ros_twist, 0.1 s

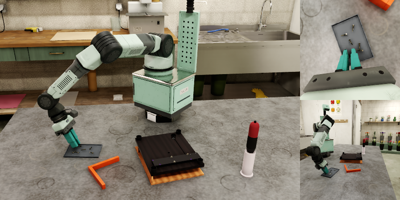R 508 -95 27, -19 39 -90, 89 45 0, 12. Camera 1141 840 712, -71 -58 -40, -63 78 0

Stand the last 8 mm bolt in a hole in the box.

twist: {linear: {x: 0.003, y: 0.016, z: 0.070}, angular: {x: -0.50, y: 0.36, z: 0.09}}
gripper: {position: 0.012}
